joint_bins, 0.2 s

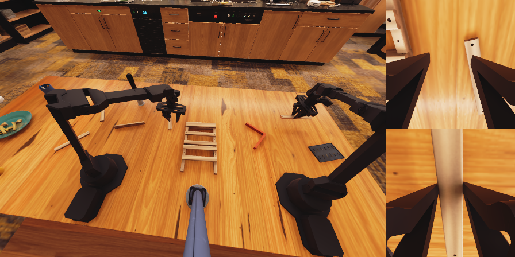R joints -10 22 90 0 69 75, 497 -549 71, 0 0 -100, 100 9 0, 22. L joints 44 17 92 0 71 40, 366 170 95, 0 0 -100, 8 100 0, 40. Camera -87 8 659, 58 6 -81, 11 -99 0

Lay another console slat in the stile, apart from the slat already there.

143 128 126 128 130 116 78 120 123 144 128 118 160 152
